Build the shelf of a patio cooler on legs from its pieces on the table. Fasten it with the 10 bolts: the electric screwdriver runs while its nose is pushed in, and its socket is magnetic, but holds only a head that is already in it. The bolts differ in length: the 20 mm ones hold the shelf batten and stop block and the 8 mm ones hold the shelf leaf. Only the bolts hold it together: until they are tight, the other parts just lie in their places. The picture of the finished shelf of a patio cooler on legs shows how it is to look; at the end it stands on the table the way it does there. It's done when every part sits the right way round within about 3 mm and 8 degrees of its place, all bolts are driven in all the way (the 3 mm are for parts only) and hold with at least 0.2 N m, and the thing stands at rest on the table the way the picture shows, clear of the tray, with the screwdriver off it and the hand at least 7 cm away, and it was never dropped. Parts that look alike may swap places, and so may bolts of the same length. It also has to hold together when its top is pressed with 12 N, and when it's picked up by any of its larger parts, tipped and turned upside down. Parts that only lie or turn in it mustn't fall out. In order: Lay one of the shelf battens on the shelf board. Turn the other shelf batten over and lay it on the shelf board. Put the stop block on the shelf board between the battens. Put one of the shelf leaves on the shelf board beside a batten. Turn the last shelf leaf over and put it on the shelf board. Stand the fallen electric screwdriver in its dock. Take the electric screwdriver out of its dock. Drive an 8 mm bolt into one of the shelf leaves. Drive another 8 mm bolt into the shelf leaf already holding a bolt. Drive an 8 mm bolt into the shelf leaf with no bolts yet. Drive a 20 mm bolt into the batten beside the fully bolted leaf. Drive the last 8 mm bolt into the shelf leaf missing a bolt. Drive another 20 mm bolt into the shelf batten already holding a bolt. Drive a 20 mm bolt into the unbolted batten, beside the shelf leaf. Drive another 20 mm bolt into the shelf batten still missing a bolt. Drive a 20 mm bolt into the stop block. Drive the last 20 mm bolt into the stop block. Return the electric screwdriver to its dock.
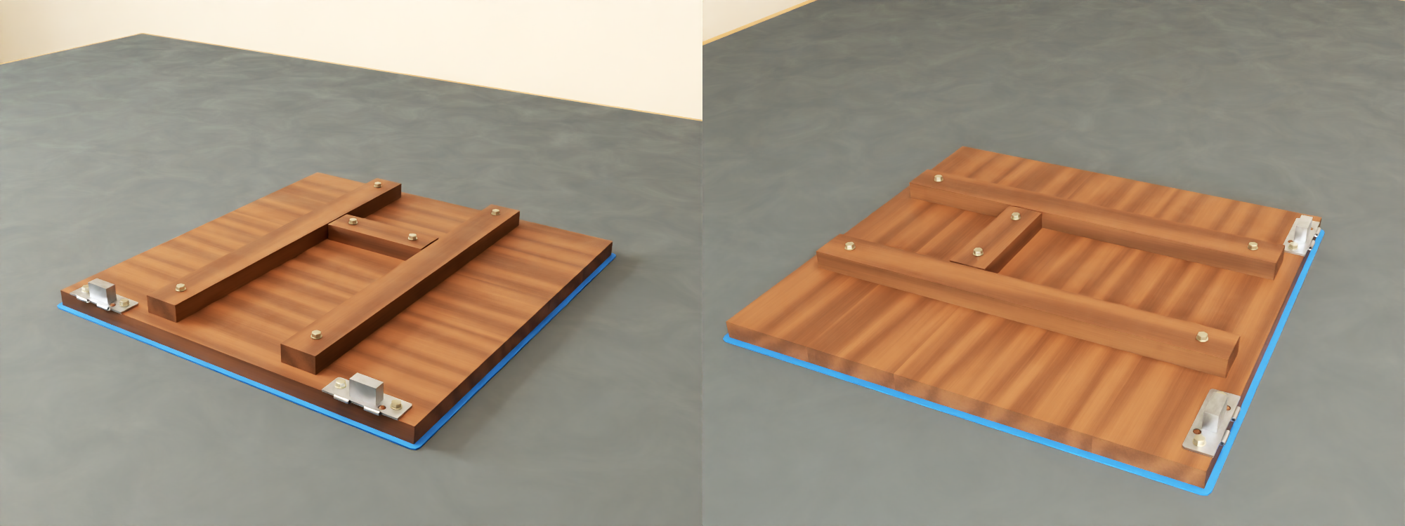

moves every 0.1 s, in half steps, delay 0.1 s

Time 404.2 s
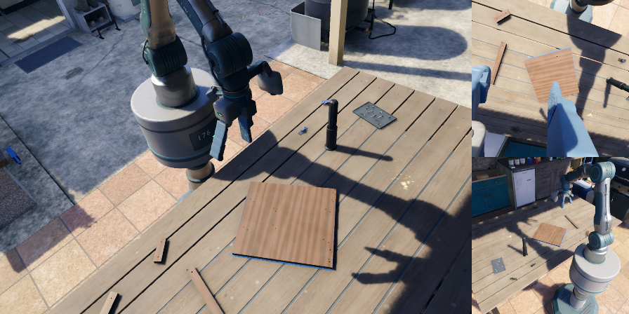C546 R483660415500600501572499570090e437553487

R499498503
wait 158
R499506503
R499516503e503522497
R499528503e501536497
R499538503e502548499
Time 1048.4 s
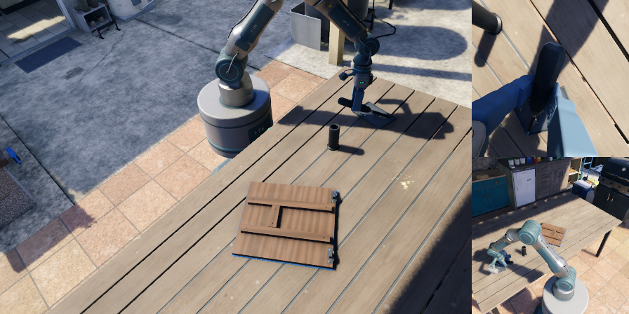C546 R588741531488598484516518597029e526615558

R501494504533514491500
R501494504533516491500
R503494503535516492500
R503492503535516492500
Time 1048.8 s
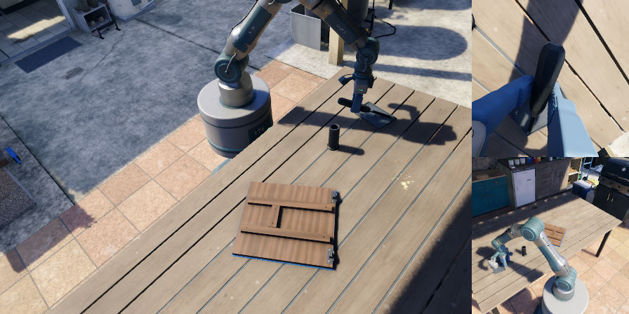C546 R589741532494599509526493596029e524615551

R503492503535516492500
R503492503535516492500
R503492501535516492500
R503492501533516493500
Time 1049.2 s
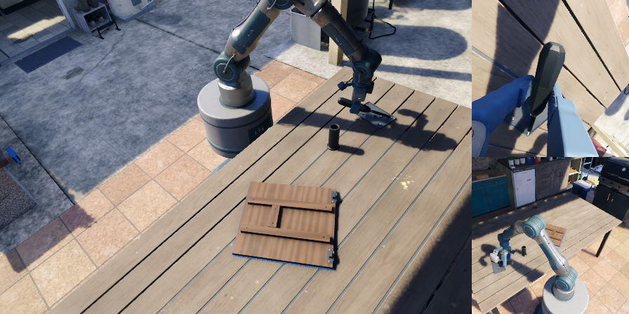C546 R589740533502594534534467588029e523617543

R503492501533516493500
R502492499525512494500
hold
hold
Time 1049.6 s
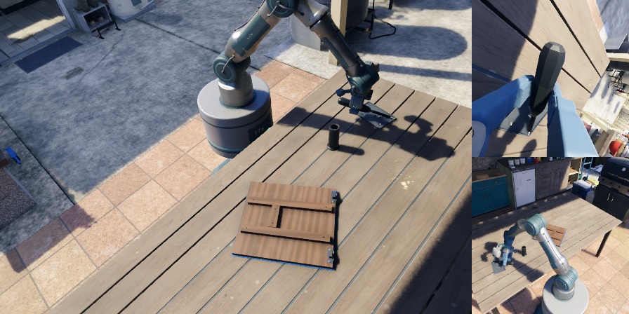C546 R590738533511583554539446575029e523620536

hold
hold
hold
hold
hold
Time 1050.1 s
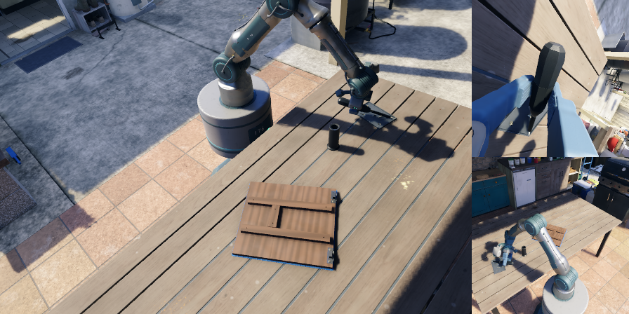C546 R590738533512583555540446574029e523620536

hold
hold
hold
hold
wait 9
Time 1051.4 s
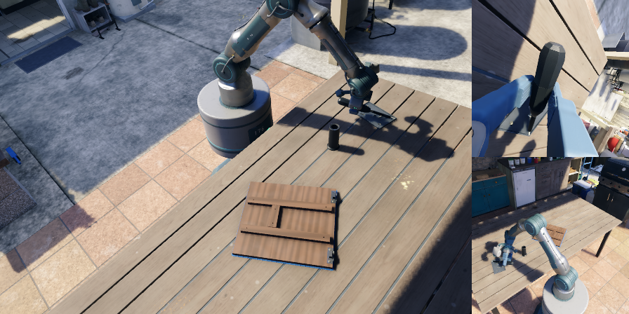C546 R590738533512583555540446574029e523620536

R500502500497500497500
R496508501493498492500
R494512502489498487500
R496514499487498487500
R494510500490498491500
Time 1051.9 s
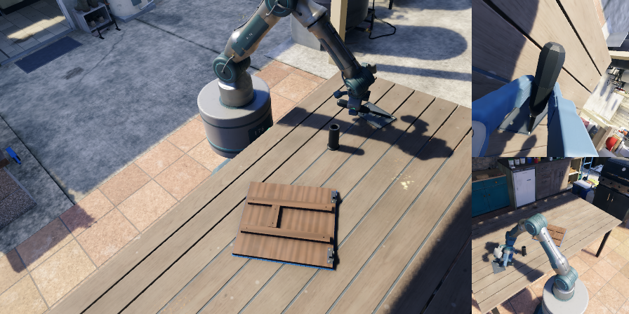C546 R589740533516584551537447576029e522619537

R490500501494498494500
R488492502
R486484503
R487478500499498503500
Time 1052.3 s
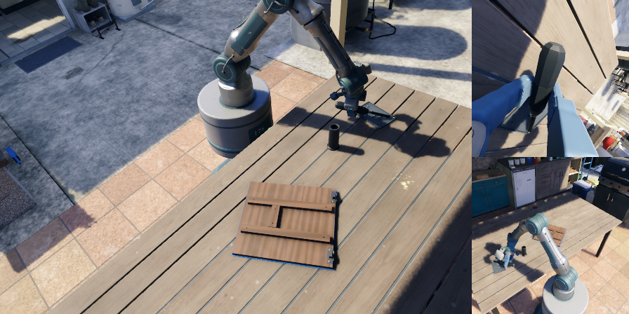C546 R588742534520586547533449579029e520617538

R492470496497496505500
R497468491493494511500
R499472484491490518500
R499472479489486523500
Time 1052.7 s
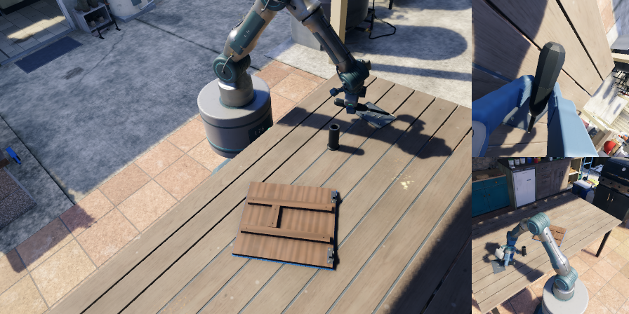C546 R586737533515588546534452581029e518615540

R500472475486482526500
R499470473484482527500
R501468472484480527500
R503470472485480524500
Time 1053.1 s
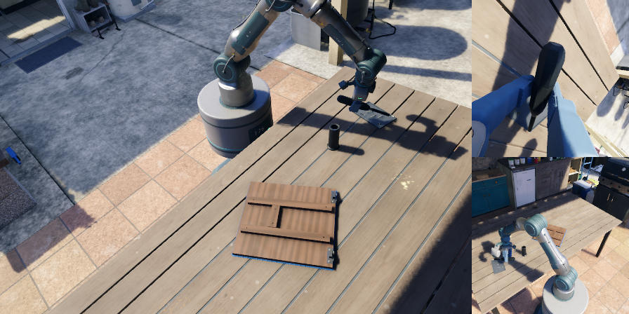C546 R587732528494593537531466589029e522617541

R506470473485480524500
R508472474483478525500
R509472476483478525500
R509474476485478524500
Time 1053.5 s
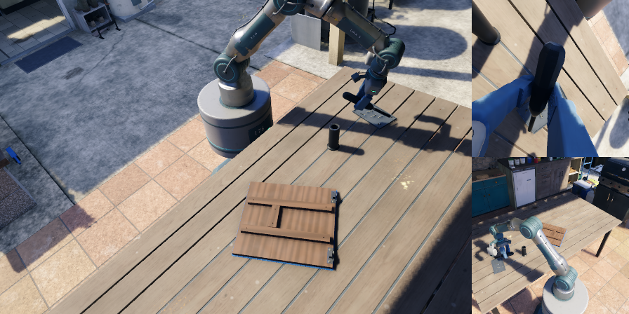C546 R588726522472593524522481596029e529622543

R509474476487476523500
R507476478487476523500
R508478485488480521500
R508480487491484516500
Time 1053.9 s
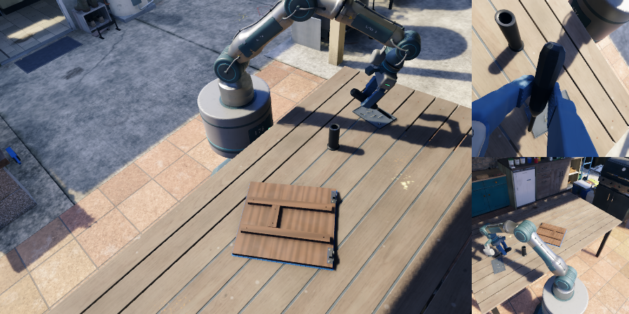C546 R591722517454588509508494600029e538629544

R504484488493488511500
R501490491496492506500
hold
hold
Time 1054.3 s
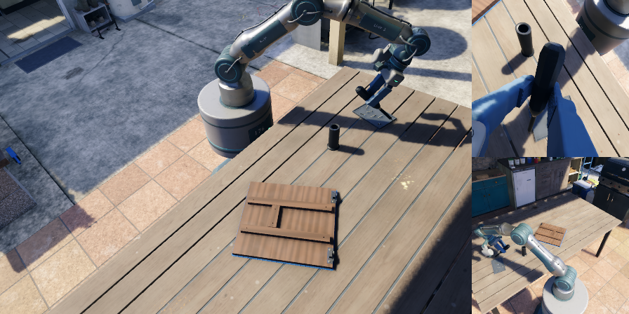C546 R592719514445584500499500600029e542634545

hold
hold
hold
hold
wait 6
